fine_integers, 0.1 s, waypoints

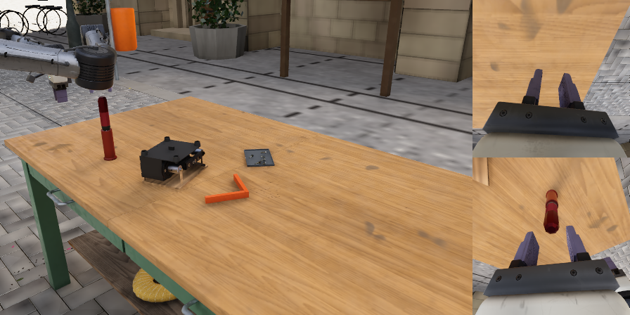R 463 -82 1024, 0 0 -100, -93 37 0, 50. L 380 219 936, 0 0 -100, -1 100 0, 32. Base. Camera 78 -1546 1363, 50 78 -39, 84 -54 -2
46252,-8243,102370,17653,-25971,47,4981,38012,21919,93592,-106,31413,56,3158,0,0,0

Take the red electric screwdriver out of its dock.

46064,-8317,99009,17651,-25978,50,4982,37999,21919,93590,-64,31389,-100,3158,8,5,-1
